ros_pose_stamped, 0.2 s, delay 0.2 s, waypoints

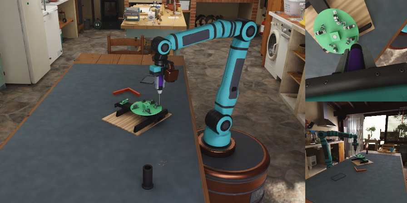R 440 228 206, 0 1 -100, -77 -64 -1, 29. Base. Camera 379 1782 846, 6 -90 -43, -100 -7 1
pose: {position: {x: 0.4395, y: 0.2279, z: 0.2063}, orientation: {x: -0.906, y: 0.423, z: 0.000, w: 0.005}}
gripper: {position: 0.0295}
base: {forward: 0.0000, left: 0.0000, turn_left: 0.000}

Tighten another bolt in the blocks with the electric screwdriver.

pose: {position: {x: 0.4394, y: 0.2280, z: 0.2025}, orientation: {x: -0.906, y: 0.422, z: 0.000, w: -0.001}}
gripper: {position: 0.0003}
base: {forward: 0.0002, left: -0.0004, turn_left: 0.000}
